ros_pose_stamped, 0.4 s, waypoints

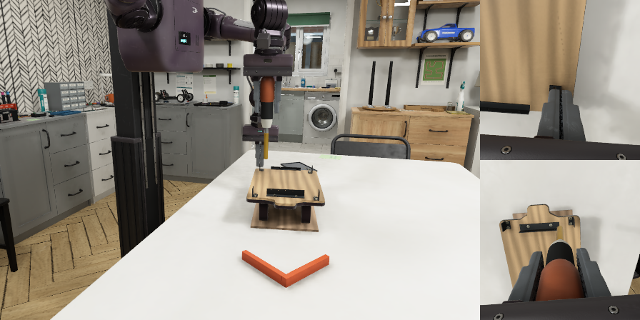R 507 -263 313, 0 -1 -100, -95 -30 0, 35. L 408 -31 112, 0 0 -100, -96 -28 0, 1. Base. Camera 778 -1045 395, -39 89 -25, 92 40 1
right_pose: {position: {x: 0.5073, y: -0.2633, z: 0.3132}, orientation: {x: 0.806, y: -0.592, z: 0.004, w: 0.003}}
right_gripper: {position: 0.0345}
left_pose: {position: {x: 0.4077, y: -0.0312, z: 0.1121}, orientation: {x: 0.800, y: -0.601, z: -0.001, w: 0.002}}
left_gripper: {position: 0.0008}
base: {forward: 0.0000, left: 0.0000, turn_left: 0.000}

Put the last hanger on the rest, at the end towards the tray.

right_pose: {position: {x: 0.5072, y: -0.2633, z: 0.3141}, orientation: {x: 0.806, y: -0.592, z: 0.004, w: 0.003}}
right_gripper: {position: 0.0004}
left_pose: {position: {x: 0.4069, y: -0.0313, z: 0.1105}, orientation: {x: 0.799, y: -0.601, z: -0.002, w: 0.002}}
left_gripper: {position: 0.0148}
base: {forward: 0.0000, left: 0.0001, turn_left: 0.000}
